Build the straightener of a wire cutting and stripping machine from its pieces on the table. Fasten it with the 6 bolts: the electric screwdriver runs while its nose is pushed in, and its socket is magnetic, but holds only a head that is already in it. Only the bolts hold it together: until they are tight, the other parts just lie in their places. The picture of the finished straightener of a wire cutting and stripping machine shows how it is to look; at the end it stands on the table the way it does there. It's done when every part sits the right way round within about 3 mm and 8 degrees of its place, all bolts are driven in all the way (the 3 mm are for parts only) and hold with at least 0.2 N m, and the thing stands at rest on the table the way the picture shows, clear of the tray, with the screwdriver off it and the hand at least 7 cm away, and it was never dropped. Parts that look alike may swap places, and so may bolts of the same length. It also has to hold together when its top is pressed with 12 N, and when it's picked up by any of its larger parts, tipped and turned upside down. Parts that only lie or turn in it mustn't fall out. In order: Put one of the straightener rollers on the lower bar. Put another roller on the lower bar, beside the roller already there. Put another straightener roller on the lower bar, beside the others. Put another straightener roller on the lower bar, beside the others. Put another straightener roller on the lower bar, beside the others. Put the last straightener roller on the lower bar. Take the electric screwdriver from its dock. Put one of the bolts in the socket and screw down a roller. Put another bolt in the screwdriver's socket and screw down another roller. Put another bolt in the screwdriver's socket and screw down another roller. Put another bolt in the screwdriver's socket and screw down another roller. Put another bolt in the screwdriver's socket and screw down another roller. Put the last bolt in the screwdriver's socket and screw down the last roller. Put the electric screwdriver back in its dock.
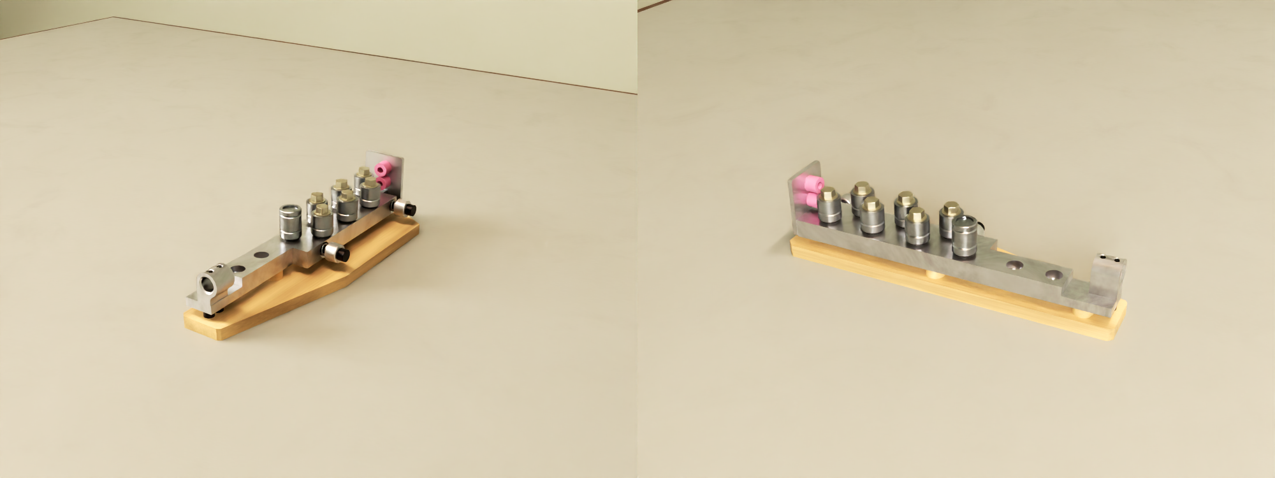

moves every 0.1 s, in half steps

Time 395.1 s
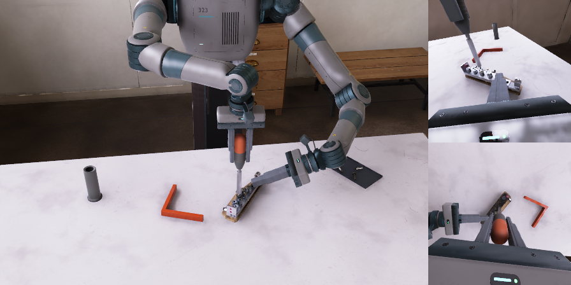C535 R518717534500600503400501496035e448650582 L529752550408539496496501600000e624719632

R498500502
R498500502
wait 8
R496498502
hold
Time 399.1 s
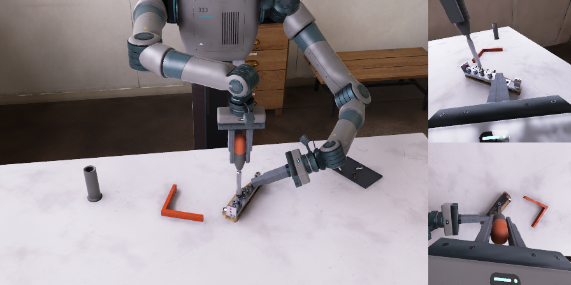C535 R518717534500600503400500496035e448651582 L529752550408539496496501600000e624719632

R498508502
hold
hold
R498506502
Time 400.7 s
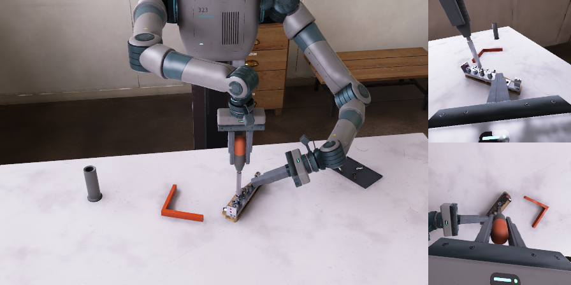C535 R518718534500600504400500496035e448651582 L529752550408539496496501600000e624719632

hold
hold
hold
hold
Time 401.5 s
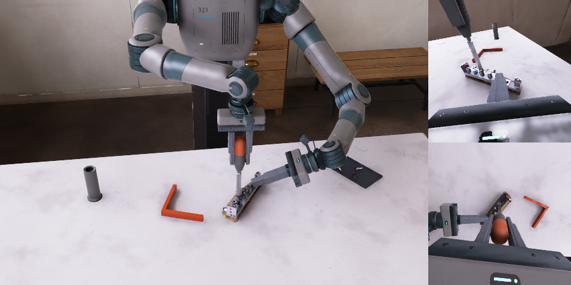C535 R518719534500600504400500496035e448651582 L529752550408539496496501600000e624719632

hold
hold
R498508502
hold
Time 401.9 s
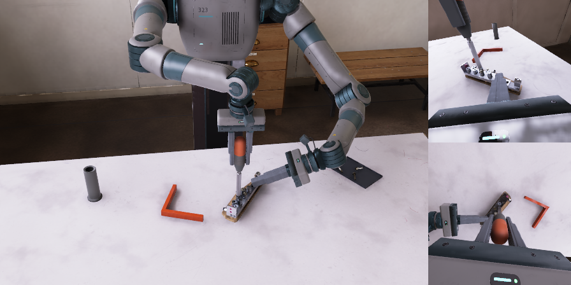C535 R518719534500600504400500496035e448652582 L529752550408539496496501600000e624719632

hold
hold
hold
R498508502
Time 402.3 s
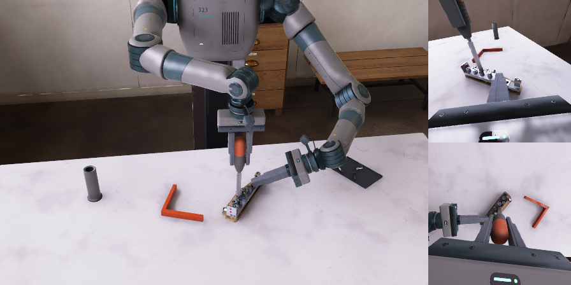C535 R518719534500600504400500496035e448652582 L529752550408539496496501600000e624719632

hold
hold
hold
hold
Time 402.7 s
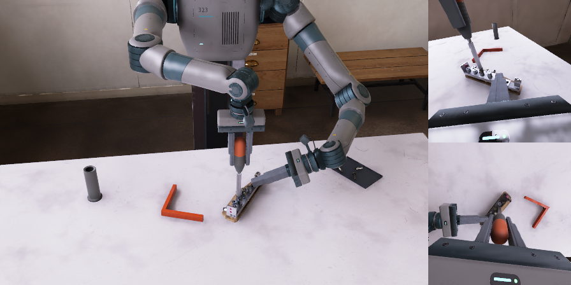C535 R518719534500600504400500496035e448652582 L529752550408539496496501600000e624719632

R498508502
hold
hold
hold
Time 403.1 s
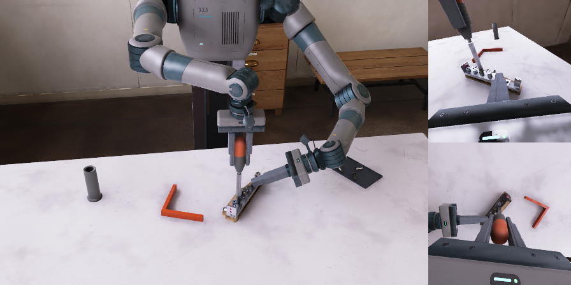C535 R518719534500600503400500495035e448652582 L529752550408539496496501600000e624719632

R498508502
hold
hold
hold
hold
hold
hold
hold
hold
hold
R498508502
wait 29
R498504502
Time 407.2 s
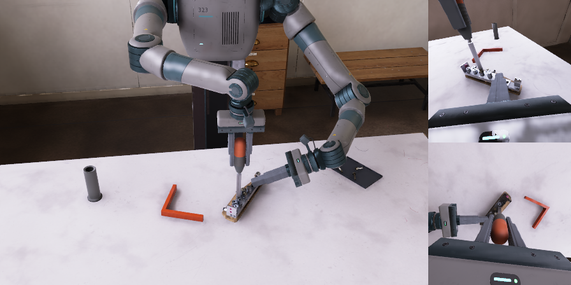C535 R518720534500600504400500496035e448652582 L529752550408539496496501600000e624719632

R498488502
R498468504
R496440506500500496500
R496416514500500492500
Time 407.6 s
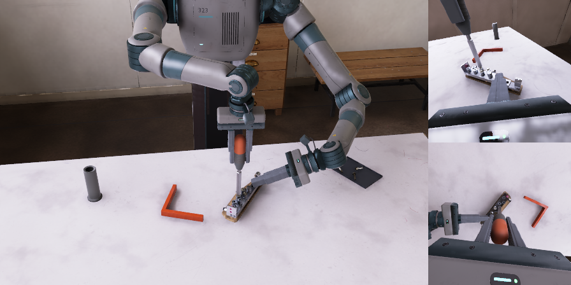C535 R518715534501600504400501496035e448651582 L529752550408539496496501600000e624719632

R497404532501500482500
R501414552501500474500
R502428566501500470500
R502442572503500468500 L500504504
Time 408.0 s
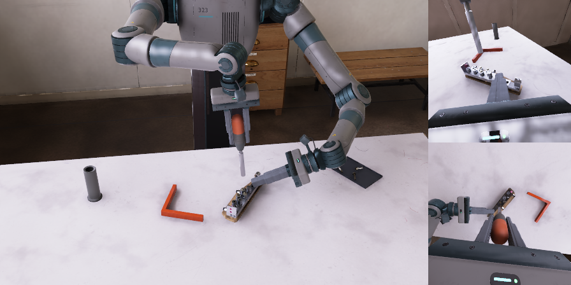C535 R518703541513599503401513496035e438646582 L529752550408539496496501600000e624719632

R502458566503500470500 L508486504
R500474554503500472500 L522464507500500494500
R499486538503500480500 L548438509500498484500
L574422516501494472500
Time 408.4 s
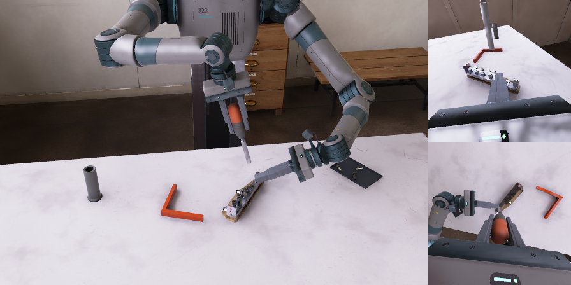C535 R518699548526596504404526496035e425648583 L534747551410543496495500600000e627717632

L601428527503490460500
L619444535505488454540
L631464542505486450500
L637478542505486450500
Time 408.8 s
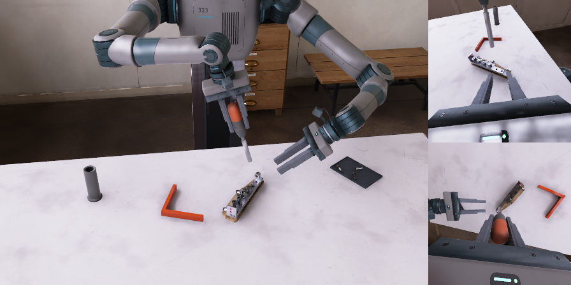C535 R518699549527596505404528496035e424648583 L552738555423563491489500599040e642702636

L639488544507486450500
L641494546507488452500
L641500548509488452500
L643504548509488452500
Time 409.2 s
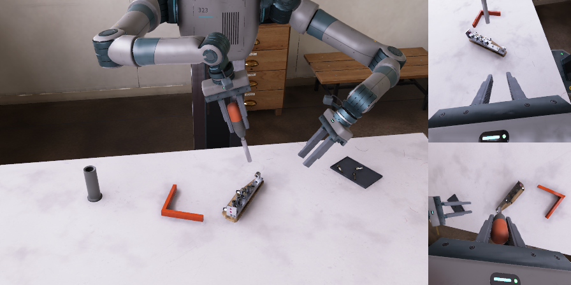C535 R518699549527596505404528496035e424648583 L573738562442581489482500598040e652689643

L643508548511486452500
L641512548511486450500
L641514548511486450500
L641518548513486450500
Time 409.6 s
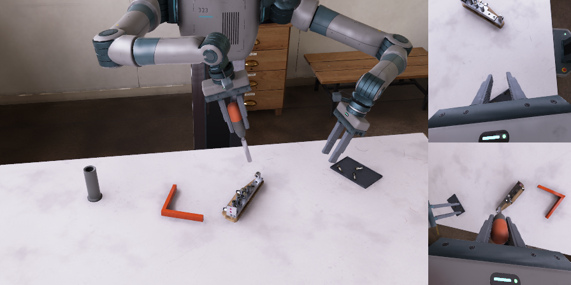C535 R518699549527596505404528496035e424648583 L595740569465593491475500597040e658681650

L639522548515486450500
L635526548515486450500
L629532548517486448500
L619538543517486448500
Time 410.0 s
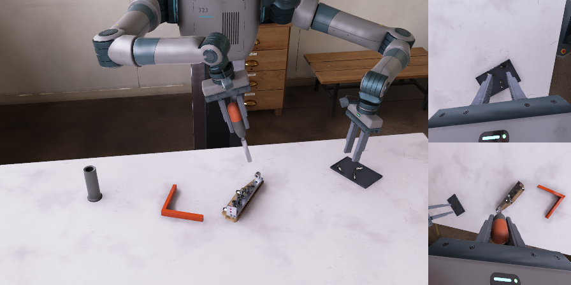C535 R518699549527596505404528496035e424648583 L616745576491600497467500595040e661677654

L595538535517488452500
L567536524515490460500
L538524515511492472500
hold
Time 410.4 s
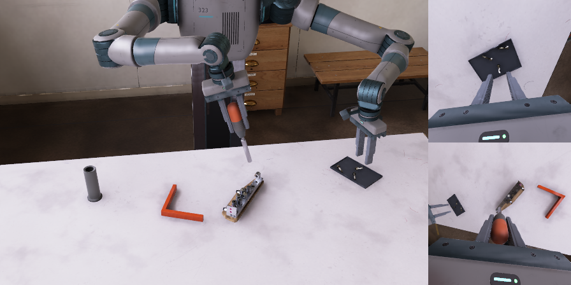C535 R518699549527596505404528496035e424648583 L626750580510599505462499592040e660678652

L506504504
hold
hold
hold
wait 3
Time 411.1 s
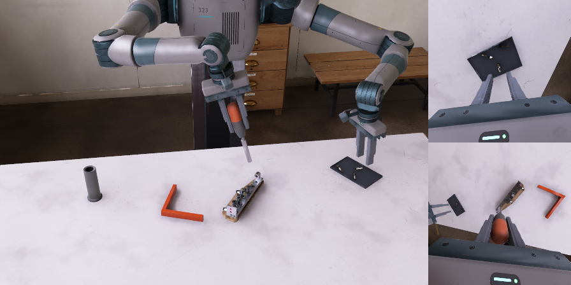C535 R518699549527596505404528496035e424648583 L627751580512599506461499592040e659679651

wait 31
L496504502498500504473
L490518500496500510500
L486530498494498516500
L484536498491498520500
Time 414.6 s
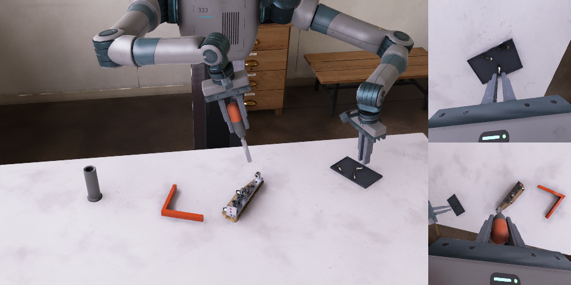C535 R518699549527596505404528496035e424648583 L626753580509600504461499592013e660679652

L486534498491498520500
L490528500
L494522502
L496516502
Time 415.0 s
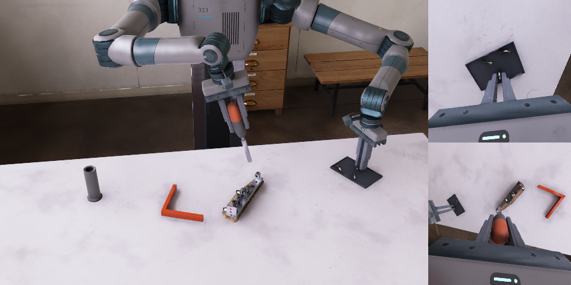C535 R518699549527596505404528496035e424648583 L625758579500600501461499592013e661680655

L498512502498500502500
L498510502
L498506502
hold
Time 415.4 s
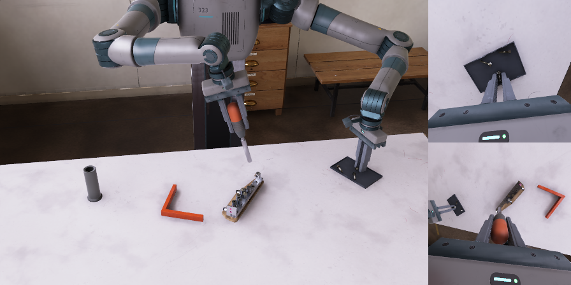C535 R518699549527596505404528496035e424648583 L625760579500600500460499592013e661680656

hold
R498496502
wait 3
L498502502500500500487
hold
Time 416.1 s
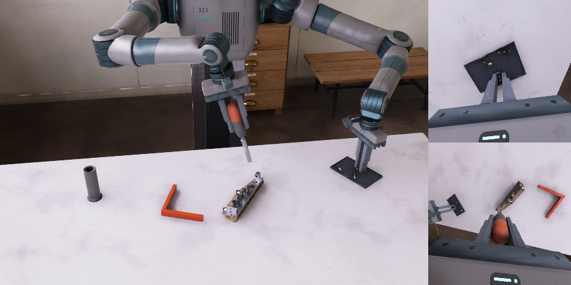C535 R518699549527596505404528496035e424648583 L625760579500600500460500592009e661680656

hold
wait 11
L498494502
L496474500498500504500
L486452496496504512500
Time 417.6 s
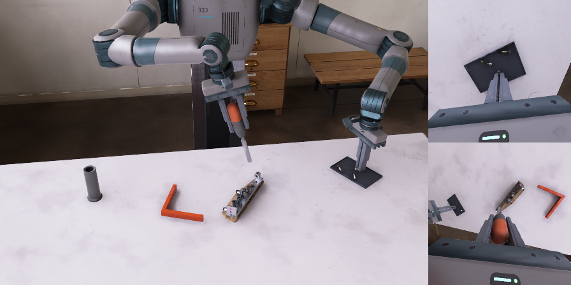C535 R518699549527596505404528496035e424648583 L624760579499600500460500592004e661680656

R498496504 L464428485489508526500
R498498504 L439422476485512540500
L409428467481514549500
R498500502 L389440459480516553500
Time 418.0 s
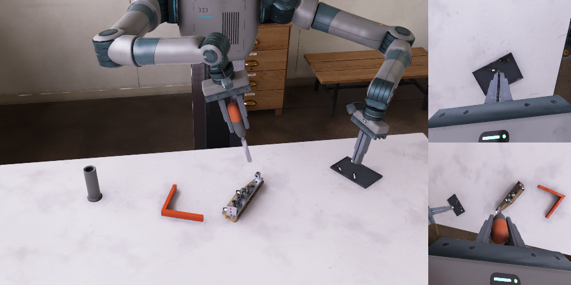C535 R518699549527596505404528496035e424648583 L617749576483598494465499594004e662677658

R500500502 L377452455480516555500
R500500502 L371462452482516556500
R500500502 L367470452484516554500e479538467
R498500504 L363476452484516554500
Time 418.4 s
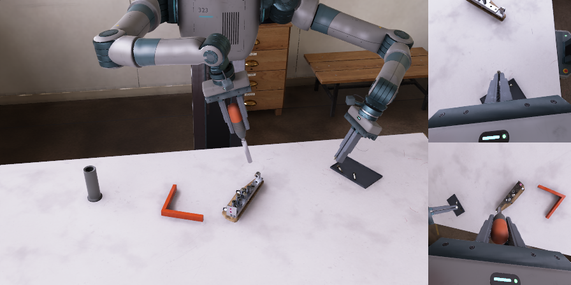C535 R519699549527596505404528496035e424649583 L598743569455588488474499596004e661680656

R498500502 L361480454486514554500
R498500502 L359482454486514554500
R500500502 L359486456489514552500
R500500504 L359488456489514552500
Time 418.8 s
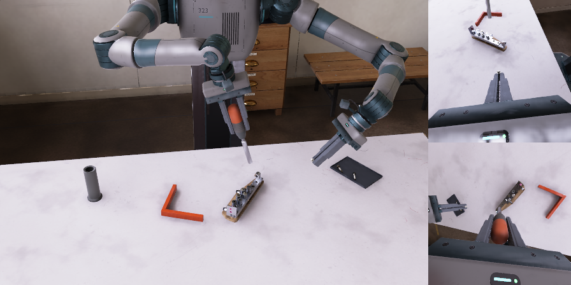C535 R519700549527596505404528496035e424649583 L577741561431571488482500598004e655690649

R500500504 L359492458491514550500
R498500504 L359494458493512550500
R498500502 L357498462493512550500
R498500502 L359502466495512550500
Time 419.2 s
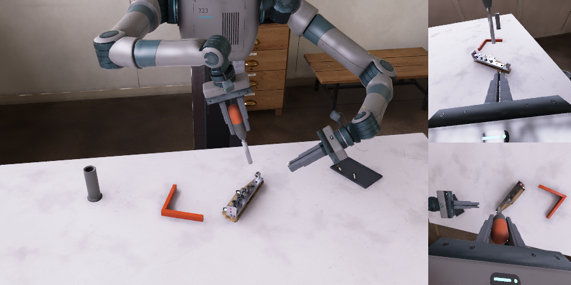C535 R519701549527596505404527496035e424649583 L556740554414550491490500599004e644703641

R498500502 L361508472495512548500
L373512478497510540500
R500500502 L392516487497506526500
L418514494
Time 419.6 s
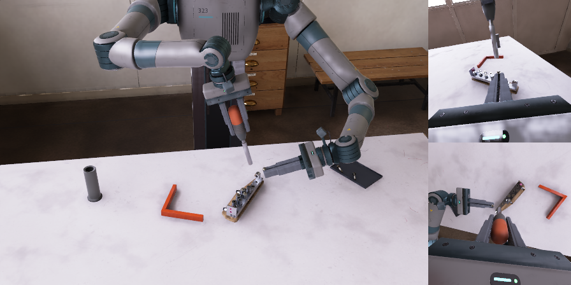C535 R519701549527596505404528496035e424650583 L536742550405529496496500600004e629716634

L450508499
hold
L492500502500500500500
L496500504
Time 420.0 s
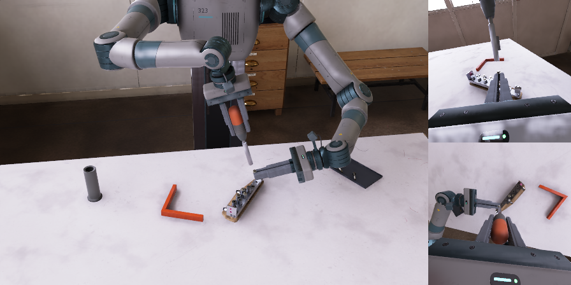C535 R519702549527596505404528496035e425650583 L530743550404527496496500600004e626719633

hold
hold
hold
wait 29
R498500504
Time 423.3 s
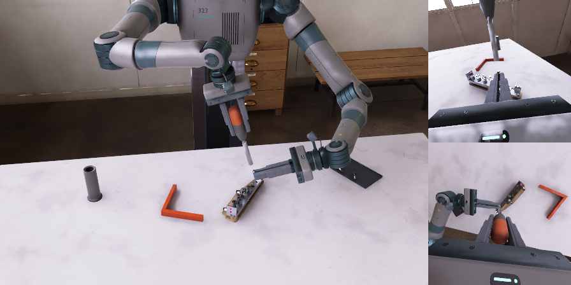C535 R519702549527596505404528496035e425650583 L530744550404527496496500600004e625719633

R502512504
R506524504
R508532502
R508530502
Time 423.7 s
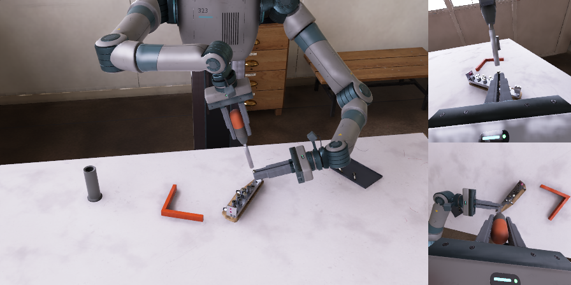C535 R520705549527596505404528496035e425652583 L530744550404527496496500600004e625719633

R506524504
R504514504 L498496502
R502508504
hold
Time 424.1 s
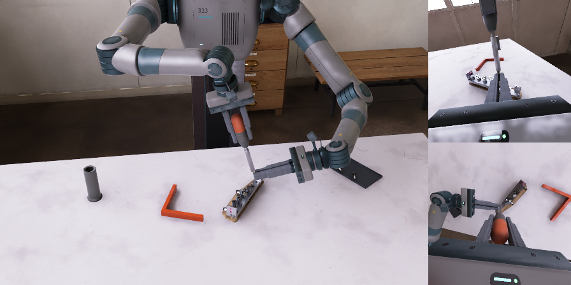C535 R521708549527596505404527496035e426654583 L530744550404528496496500600004e625719633

R502502502
R502502502
R504502502 L498494502
R502504502
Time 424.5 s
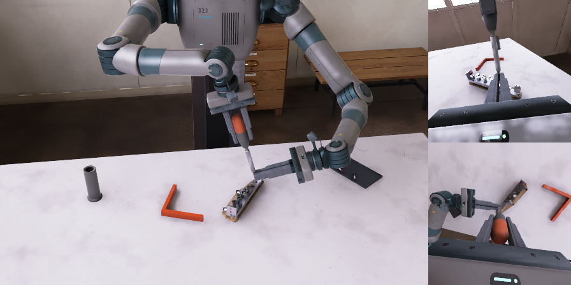C535 R522709549527596505404527496035e426654583 L530744550404528496496500600004e626719633

R502506502
R500510502
R500512504
R500512504
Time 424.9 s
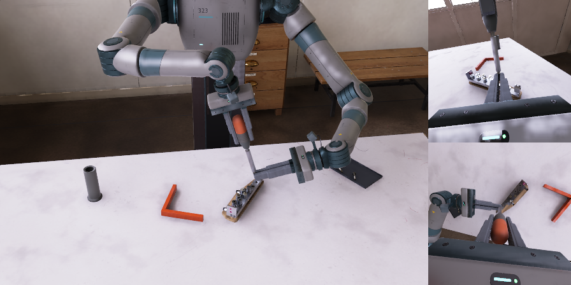C535 R522709549528596505404528496035e426654583 L531744550404528496496500600004e626719633

R500512502500500500500
hold
hold
hold
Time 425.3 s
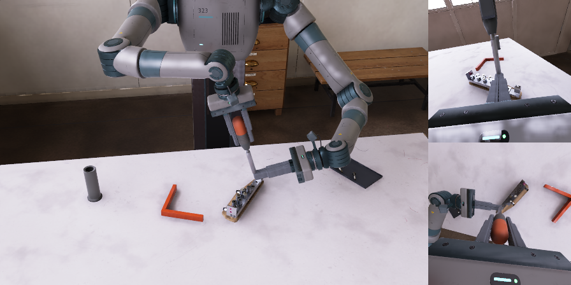C535 R522710549528596505404528496035e427655583 L530744550404528496496500600001e626719633

R500504504
R498502504
R498500504
R496496504
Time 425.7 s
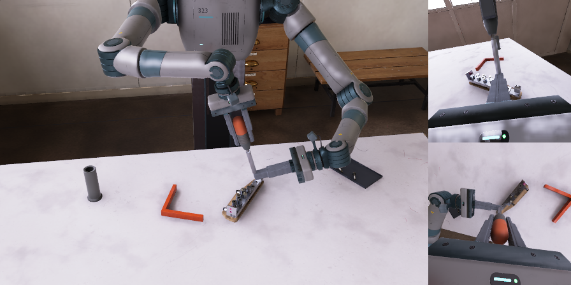C535 R522710549528596505404528496035e427655583 L530744550404528496496500600000e626719632

R496494504
R496494504
hold
hold
hold
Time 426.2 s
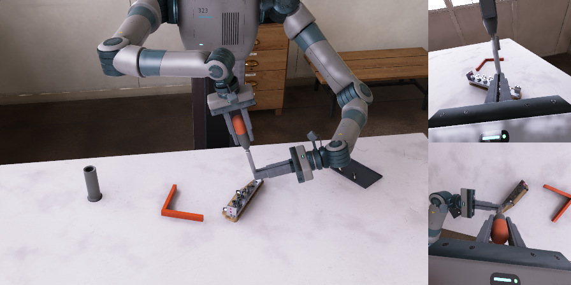C535 R522710549528596505404528496035e426655583 L530744550404528496496500600004e626719632

hold
hold
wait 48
L498498502500500500515
L498498502500500500512
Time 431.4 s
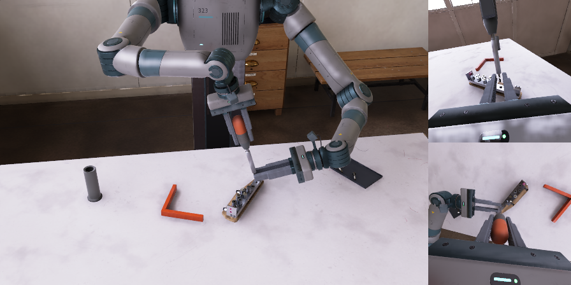C535 R522710549528596505404528496035e426655583 L530743550404528496496500600019e626719632

hold
hold
hold
hold
R492492502
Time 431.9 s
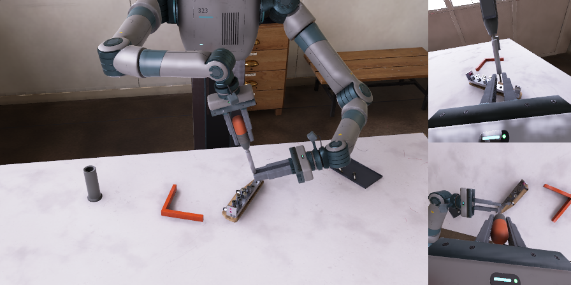C535 R522710549527596505404528496035e427655583 L530744550404527496496500600016e625719632

R478486501
R466482489 L498504502500500496500
R457482467 L496514504500500490500
R454486443 L494524504501500482484
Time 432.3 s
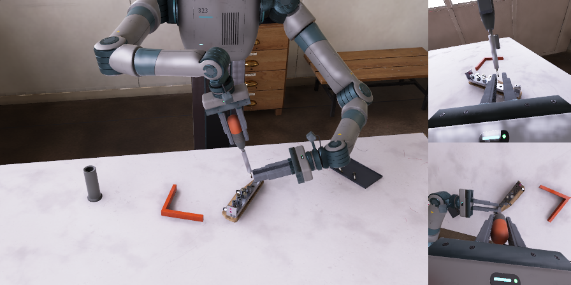C535 R518708547528596505404528496035e424654583 L530745550405530496496500600016e625719632

R454492425 L494532504501502478500
R456498419 L496532502501502478500
R458502417 L498528502
R464508429 L498522502
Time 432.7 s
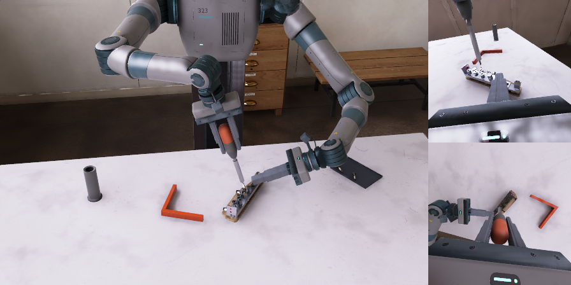C535 R511708534528596506404528496035e425654583 L530750550408539497497500600000e626717630

R475516449 L498518502
R485520472 L498514502
L498510502
L498508504
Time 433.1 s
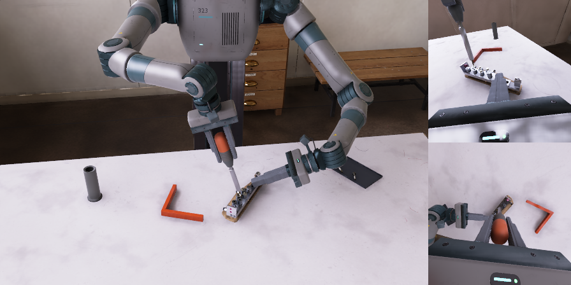C535 R509711529528596505404528496035e427655583 L529752550408540497497500600000e625717630

L498508504
hold
hold
hold
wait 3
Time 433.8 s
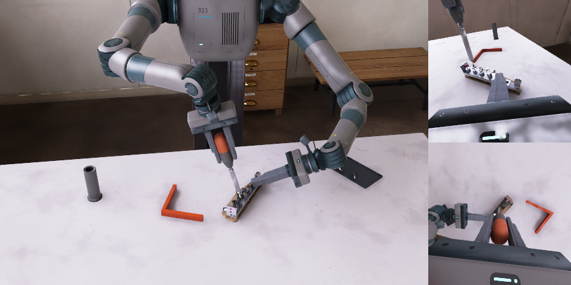C535 R509712529528596505404528496035e427655583 L529752550408539497497500600000e625717630

hold
hold
hold
hold
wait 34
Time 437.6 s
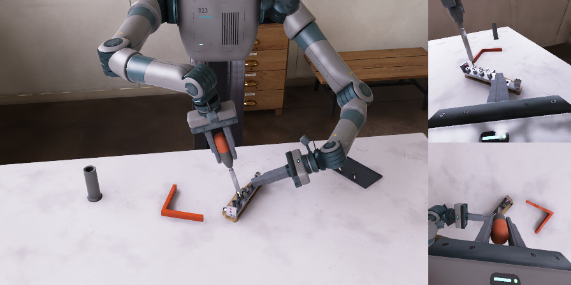C535 R509712529528596505404528496035e427655583 L529752550408539497497500600000e625717630

hold
hold
hold
hold
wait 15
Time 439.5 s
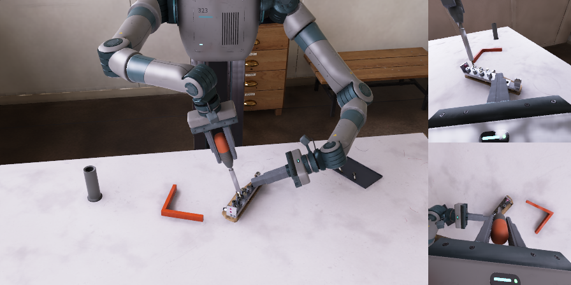C535 R509712529528596505404528496035e427655583 L529752550408539497497500600000e625717630

hold
hold
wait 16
R498498502
R498502500
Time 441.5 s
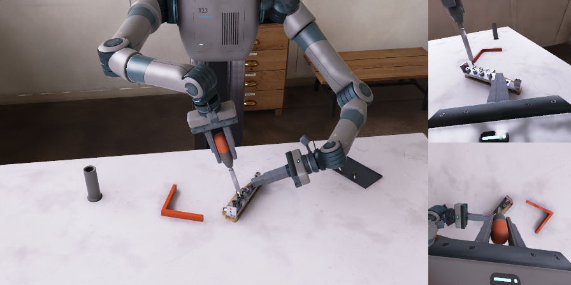C535 R509712529528596505404528496035e427655583 L529752550408539497497500600000e625717630

R498504498498500500500
R498506500
R498506500
R496504502
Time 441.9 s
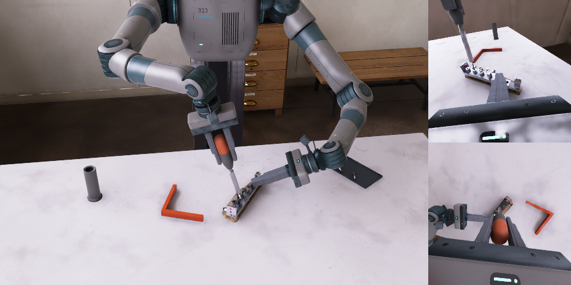C535 R509713528527596504404528496035e427656583 L529752550408539497497500600000e625717630

R496504502
hold
hold
R496498502
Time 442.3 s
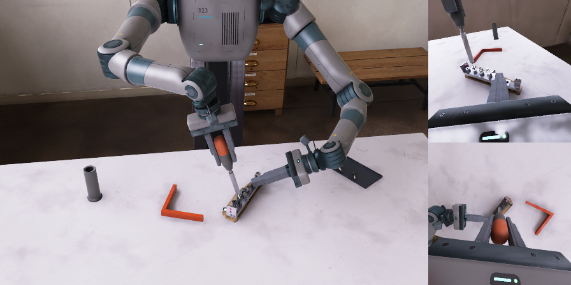C535 R509714528527596504404528496035e426657583 L529752550408539497497500600000e625717630

hold
R498498502500500502500
R502496502500500506500
R508494502500500512500
